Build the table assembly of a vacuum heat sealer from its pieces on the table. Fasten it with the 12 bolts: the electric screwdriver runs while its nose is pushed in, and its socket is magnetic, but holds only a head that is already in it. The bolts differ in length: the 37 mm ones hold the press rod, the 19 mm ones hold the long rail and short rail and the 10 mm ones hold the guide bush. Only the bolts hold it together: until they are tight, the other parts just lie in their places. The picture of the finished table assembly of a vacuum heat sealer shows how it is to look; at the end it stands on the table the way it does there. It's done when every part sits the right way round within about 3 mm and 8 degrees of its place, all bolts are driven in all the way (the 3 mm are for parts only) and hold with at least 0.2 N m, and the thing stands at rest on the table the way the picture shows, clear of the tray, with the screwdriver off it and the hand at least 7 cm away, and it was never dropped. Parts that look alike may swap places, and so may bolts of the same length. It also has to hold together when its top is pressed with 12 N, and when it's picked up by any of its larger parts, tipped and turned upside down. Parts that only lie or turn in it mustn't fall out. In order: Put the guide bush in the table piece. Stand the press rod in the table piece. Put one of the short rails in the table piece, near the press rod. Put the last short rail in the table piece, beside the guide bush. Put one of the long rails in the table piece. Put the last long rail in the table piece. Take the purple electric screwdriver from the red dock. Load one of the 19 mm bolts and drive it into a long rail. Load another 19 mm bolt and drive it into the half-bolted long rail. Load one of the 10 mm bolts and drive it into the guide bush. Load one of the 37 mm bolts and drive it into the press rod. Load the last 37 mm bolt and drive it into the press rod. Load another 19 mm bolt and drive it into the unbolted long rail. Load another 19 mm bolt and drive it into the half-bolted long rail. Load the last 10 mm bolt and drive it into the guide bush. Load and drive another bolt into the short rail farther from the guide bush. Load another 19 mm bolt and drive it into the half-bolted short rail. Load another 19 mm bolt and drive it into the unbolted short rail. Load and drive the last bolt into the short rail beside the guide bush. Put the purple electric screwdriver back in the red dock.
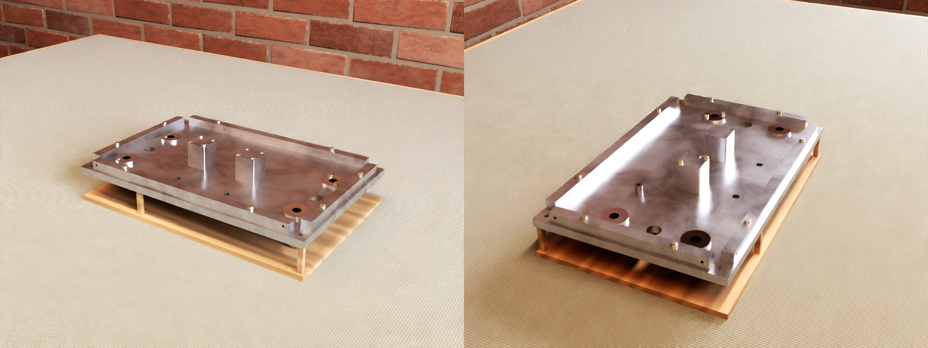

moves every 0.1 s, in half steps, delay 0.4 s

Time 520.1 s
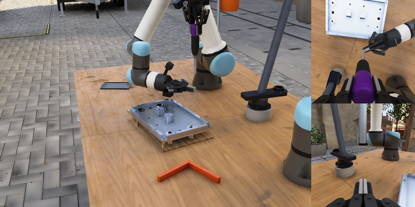C522 R535630604586505449449500414000 L538570603501600502444499583031

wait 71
R500500500500500502514 L499498496
R502502498503500506512 L498500488500496500500
R506506497508500513500 L496500472500492500500
R510512497511500523500 L493502452500486500500
R513516494517500532500 L491502435500480500500
R515520492522500539500 L487504421498474500500
R517524492525498547500 L486504411498470500500
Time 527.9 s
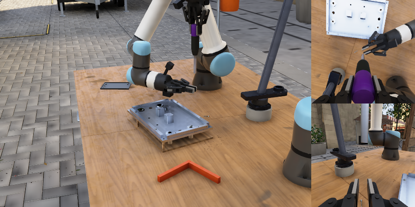C522 R535630604585507449449500414011 L538570602501600502443499582031

R517524492525498549500 L487504405498470500500
R515522492525500547500 L487504409498472500500
R515520492522500545500 L487504423498476500500
R515520494522500545500 L490504441498480500500
R515522494524500545500 L494502458498486500500
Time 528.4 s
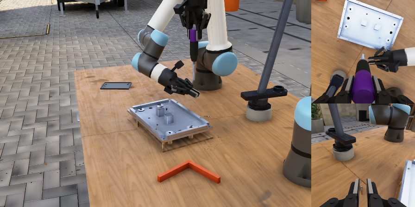C522 R539635602579541454450498413012 L535572584501600502428499569031

R515522492525498547500 L496500474498492500500
R515520494524498545500 L498498488
R515520494524498545500
R515522494525498547500
R513520494525496547500
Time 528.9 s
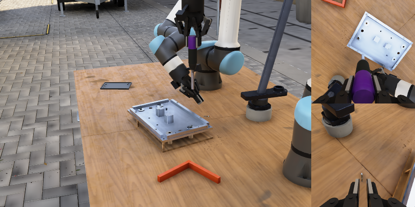C522 R542641600554578468452498412012 L532573565501600502415500553031

R511518494522496539500
R509512495516498530500
R508508497511500521500
R504504497506500513500
hold
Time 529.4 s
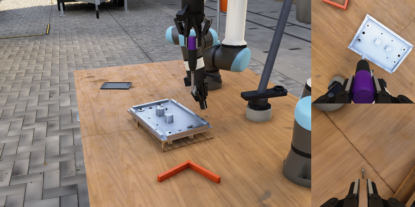C522 R546647598517598490455499411012 L532573563501600502414500552031

hold
hold
hold
hold
hold
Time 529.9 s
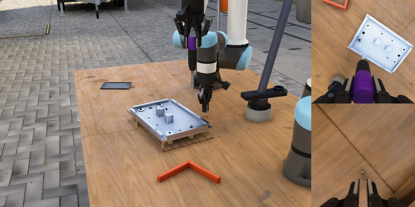C522 R548648597499600500456499410012 L532573563501600502414500552031

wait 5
R500502500
R498506502500498500500
R496508503500496500500
R494510503500496500500
R496510501500496500500
R496510501
R498512502500498500500
R500512502
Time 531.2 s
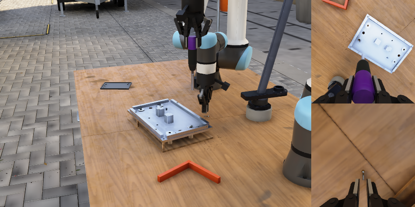C522 R547649598500600500457500410012 L532573563501600502414500552031

R500510500
R500508500
R500506500
R500504500
R500504500
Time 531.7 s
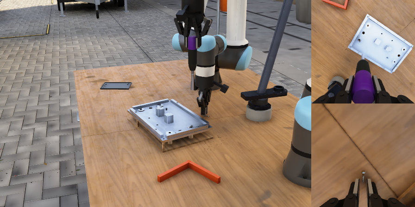C522 R547652598500600500459500409012 L532573563501600502414500552031

R500504500
R500504500
R500500500
hold
hold
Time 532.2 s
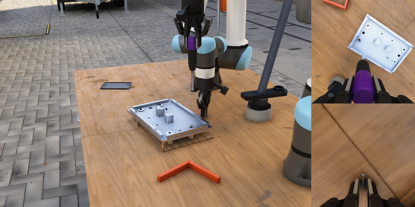C522 R547654598500600500459500409012 L532573563501600502414500552031

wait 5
R500500500500500500496
hold
R500500498
hold
hold
hold
hold
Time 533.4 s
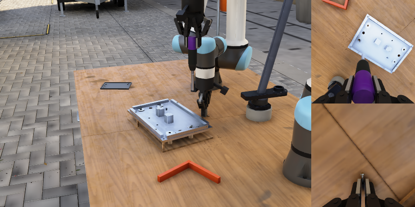C522 R547654598500600500459500409006 L532573563501600502414500552031

R502500500
R504500499
R504500497
R504500497
hold
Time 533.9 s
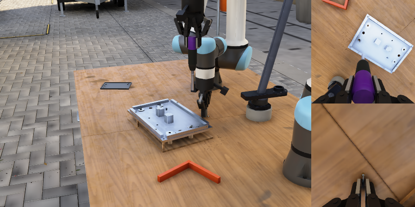C522 R547654598500600500459500409006 L532573563501600502414500552031

R504500499
R504500497
R504500497
R504500499
R504500499
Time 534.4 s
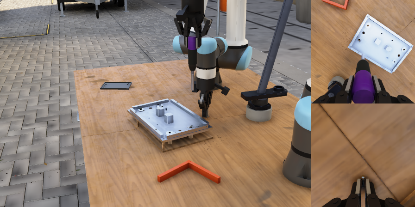C522 R548654597500600500459500409006 L532573563501600502414500552031

hold
R500502500
R500502500
R500502500500500500494
hold
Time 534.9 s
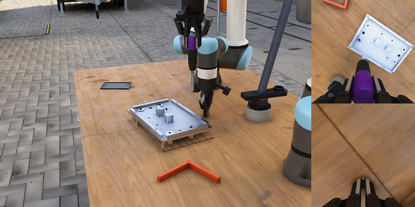C522 R549654597500600500459500409006 L532573563501600502414500552031

R500502498
hold
hold
hold
hold
